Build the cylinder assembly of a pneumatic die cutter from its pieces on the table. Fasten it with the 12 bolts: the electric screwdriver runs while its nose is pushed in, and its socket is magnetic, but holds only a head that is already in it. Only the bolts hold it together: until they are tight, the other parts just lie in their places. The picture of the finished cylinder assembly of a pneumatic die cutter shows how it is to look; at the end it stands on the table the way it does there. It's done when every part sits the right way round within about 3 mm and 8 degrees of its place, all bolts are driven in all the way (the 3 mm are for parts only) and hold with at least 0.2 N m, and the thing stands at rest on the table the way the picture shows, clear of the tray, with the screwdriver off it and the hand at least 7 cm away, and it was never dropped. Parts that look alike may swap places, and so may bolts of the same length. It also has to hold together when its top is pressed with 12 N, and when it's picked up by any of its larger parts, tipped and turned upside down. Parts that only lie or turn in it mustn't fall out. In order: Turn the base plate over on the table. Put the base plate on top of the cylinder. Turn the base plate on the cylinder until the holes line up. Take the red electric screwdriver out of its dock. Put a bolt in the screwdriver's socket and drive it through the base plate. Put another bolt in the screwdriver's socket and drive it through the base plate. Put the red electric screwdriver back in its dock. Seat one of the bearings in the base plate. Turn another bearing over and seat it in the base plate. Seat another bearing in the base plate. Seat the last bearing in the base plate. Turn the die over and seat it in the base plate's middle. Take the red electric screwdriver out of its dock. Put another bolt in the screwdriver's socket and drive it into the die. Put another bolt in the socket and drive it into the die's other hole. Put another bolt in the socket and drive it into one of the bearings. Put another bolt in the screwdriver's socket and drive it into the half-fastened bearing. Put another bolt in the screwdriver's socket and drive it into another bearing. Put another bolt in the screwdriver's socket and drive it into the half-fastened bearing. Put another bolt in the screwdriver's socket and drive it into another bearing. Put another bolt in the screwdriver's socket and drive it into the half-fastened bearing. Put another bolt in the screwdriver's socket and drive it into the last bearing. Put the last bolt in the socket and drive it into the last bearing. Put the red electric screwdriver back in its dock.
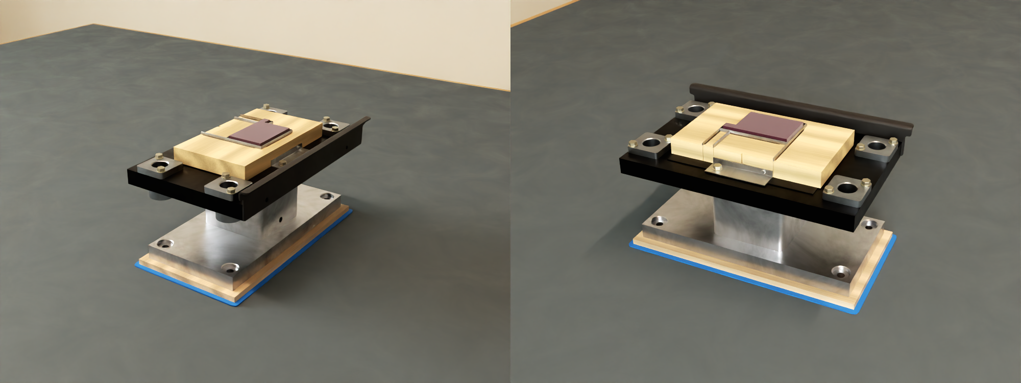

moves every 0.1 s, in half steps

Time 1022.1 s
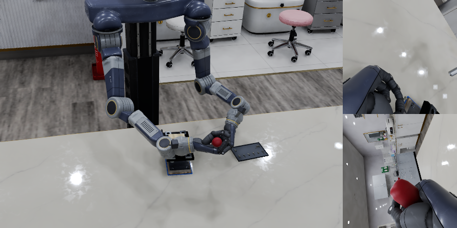C535 R555710532571440537568544441000t535561604i520535571m505536568r491532563l478531561e451726590 L548764573411526462455437563000t518460606i519448608m507455563r490457556l478459551e548748681

hold
R500502506500502503500 L497498500499498499500
R501508510r499512491 L497496500499496499500
R501516518501506507500 L496494499499492496500
R504524527501508510500e480520517 L496492496499488493500
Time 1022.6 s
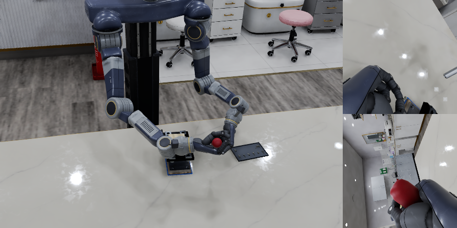C535 R556712534573442535566546440000t535561604i520535571m505536568r491532563l478531561e449728592 L548764573413527459452438562000t518460606i519448608m507455563r490457556l478459551e546748681

R506532531500510511500 L494490494500486492500
R507536533500512511500 L494488494499486490500
R507532530501510510500l500508487 L496492496499490493500
R506522525500506508500 L499494499499492496500
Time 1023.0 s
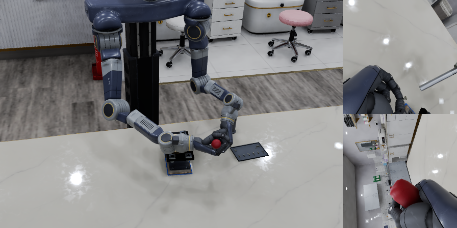C535 R558720540580447529557551436000t535561604i520535571m505536568r491532563l478531561e446733597 L547762571419532451443441557000t518460606i519448608m507455563r490457556l478459551e542749683

R503512517 L500496500
R500506511
Rr499512492
R499498504
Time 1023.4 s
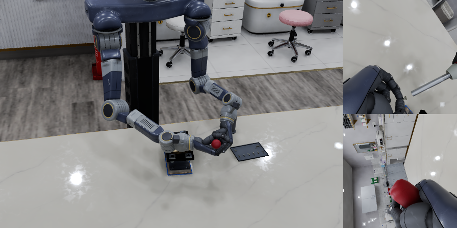C535 R558722542581449528556552435000t535561604i520535571m505536568r491532563l478531560e445735599 L548762571420532449441442556000t518460606i519448608m507455563r490457556l478459551e541749683

hold
hold
Ri501510485
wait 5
Lt503484491
hold
hold
Ri502510485
